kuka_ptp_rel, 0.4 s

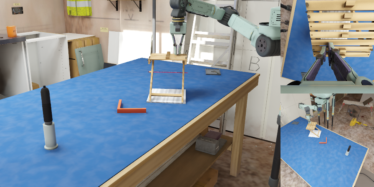R joints 38 106 -72 105 -70 103 -45, 657 134 226, 0 -1 -100, 89 46 -1, 5. Torso joints 619. Base. Camera -122 1554 529, 56 -77 -32, -81 -58 -1

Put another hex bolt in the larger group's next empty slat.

PTP_REL {A1 -0.31, A2 0.98, A3 1.38, A4 -0.83, A5 1.21, A6 1.22, A7 -1.30}
GRIP(0.0)
